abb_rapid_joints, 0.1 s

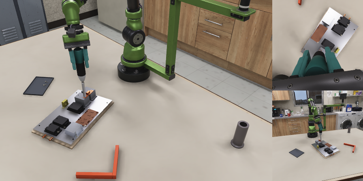R joints 13 -2 14 115 3 70 87, 344 77 222, 14 31 -94, 91 -41 0, 38. Camera 781 890 757, -54 -60 -59, -74 67 0
MoveAbsJ [13.1,-1.8,14.4,115.5,2.5,69.5,86.7], vmax, fine, tool0;
g_MoveTo 38.0;

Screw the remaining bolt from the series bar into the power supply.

MoveAbsJ [13.1,-1.8,14.4,115.8,2.7,69.1,86.6], vmax, fine, tool0;
g_MoveTo 0.0;
